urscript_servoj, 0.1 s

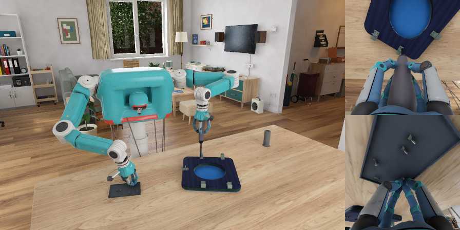R joints 49 32 -61 85 73 -75 -106, 428 -106 19, -13 28 -95, -92 32 22, 1, tips 0 -7 124, 8 0 125, 0 8 125, -8 0 125. L joints 60 80 -63 133 -94 83 32, 331 303 196, -2 0 -100, 82 -57 -1, 22, tips 0 17 122, 18 0 122, 0 -18 122, -17 0 122. Torso joints 476. Base. Camera 1447 -210 703, -91 28 -32, 30 95 -2
servoj([0.8513, 0.5577, -1.0712, 1.4749, 1.2753, -1.3006, -1.8510]) # right
rq_move(252) # right
set_thumb([0.000, -0.007, 0.124]) # right
set_index([0.008, 0.000, 0.125]) # right
set_middle([0.000, 0.008, 0.125]) # right
set_ring([-0.008, 0.000, 0.125]) # right
servoj([1.0453, 1.3883, -1.1063, 2.3192, -1.6349, 1.4432, 0.5579]) # left
rq_move(211) # left
set_thumb([0.000, 0.017, 0.122]) # left
set_index([0.018, 0.000, 0.122]) # left
set_middle([0.000, -0.018, 0.122]) # left
set_ring([-0.017, 0.000, 0.122]) # left
set_torso([0.476])
set_base([0.000, 0.000, 0.0000])

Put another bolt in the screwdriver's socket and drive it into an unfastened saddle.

servoj([0.8504, 0.5571, -1.0716, 1.4738, 1.2750, -1.2991, -1.8518]) # right
rq_move(254) # right
set_thumb([0.000, 0.000, 0.120]) # right
set_index([-0.001, 0.000, 0.120]) # right
set_middle([0.000, -0.002, 0.119]) # right
set_ring([0.001, 0.000, 0.120]) # right
servoj([1.0474, 1.3887, -1.1050, 2.3198, -1.6322, 1.4450, 0.5583]) # left
rq_move(240) # left
set_thumb([-0.001, -0.013, 0.099]) # left
set_index([-0.023, -0.003, 0.084]) # left
set_middle([-0.002, 0.025, 0.080]) # left
set_ring([0.025, -0.003, 0.080]) # left
set_base([0.000, 0.000, -0.0001])
